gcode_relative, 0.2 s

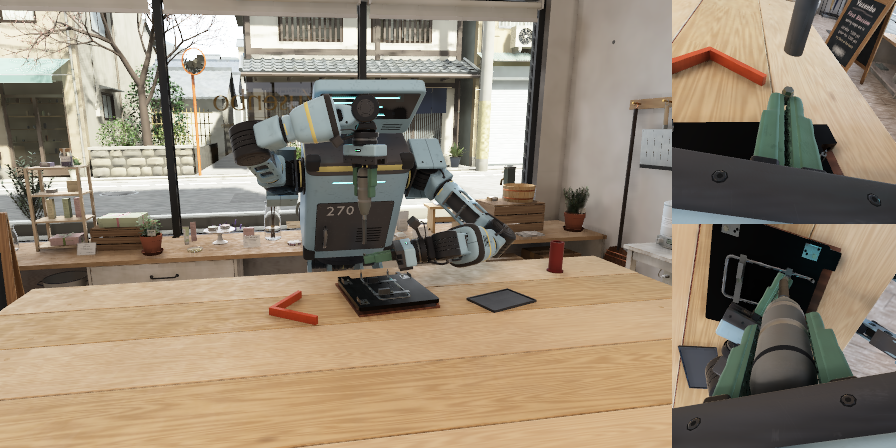R 456 -42 1042, 0 0 -100, -82 -57 0, 37. L 454 -32 861, -18 -97 -17, -98 18 0, 3. Base. Camera 1572 -287 1201, -97 15 -21, 15 99 -1

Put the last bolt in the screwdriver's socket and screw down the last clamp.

T1 G91 G1 X-0.4 Y0.1 Z-1.1 A0.0 B0.0 C0.0 S26.7
T2 G91 G1 X0.0 Y0.0 Z0.0 A0.0 B0.0 C0.0 S0.3
